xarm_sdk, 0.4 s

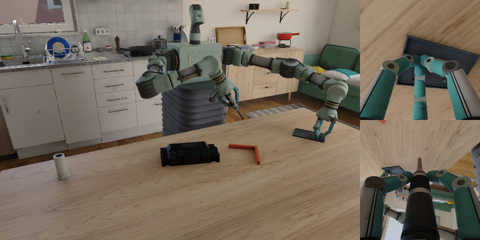R 446 -6 199, 0 57 -82, -96 22 15, 23, tips 0 -21 146, 19 10 146, -15 8 144. L 616 408 17, -2 -21 -98, -12 -97 21, 0, tips 0 7 147, 5 -2 145, -4 -2 145. Base. Camera 1375 -708 625, -83 38 -41, 42 91 -1
right.set_servo_cartesian([445.6, -6.2, 199.2, 169.8, 33.2, -108.7])
right.set_gripper_position(138)
right.move_thumb(0.0, -20.9, 145.6)
right.move_index(18.5, 9.6, 145.9)
right.move_middle(-14.9, 7.8, 143.9)
left.set_servo_cartesian([615.6, 408.3, 17.2, 168.0, -0.1, -7.1])
left.set_gripper_position(0)
left.move_thumb(0.0, 7.1, 146.8)
left.move_index(5.0, -2.1, 145.3)
left.move_middle(-4.1, -2.5, 145.2)
base.move(0.0, 0.0, 0.0)

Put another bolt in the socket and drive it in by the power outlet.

right.set_servo_cartesian([445.9, -5.7, 199.7, 169.8, 33.2, -108.7])
right.set_gripper_position(49)
right.move_thumb(2.0, 2.1, 133.5)
right.move_index(-8.5, -11.3, 125.8)
right.move_middle(2.1, -3.1, 132.9)
left.set_servo_cartesian([614.2, 408.1, 41.0, 167.5, 0.3, -6.1])
left.set_gripper_position(75)
left.move_thumb(0.0, -9.9, 136.5)
left.move_index(-13.9, 8.0, 131.9)
left.move_middle(14.5, 8.6, 131.8)
base.move(0.0, -0.1, 0.0)
